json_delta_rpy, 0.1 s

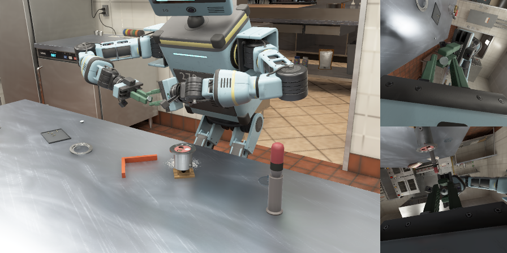R 431 -1 226, -2 96 -26, -100 -2 0, 17. L 430 24 233, 2 -96 -28, 0 -28 96, 28. Base. Camera 1439 1007 630, -73 -59 -34, -62 79 -3

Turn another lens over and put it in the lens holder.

{"right": {"grip": 0.13}, "left": {"position": {"x": 0.5, "y": -0.9, "z": 0.1}}}
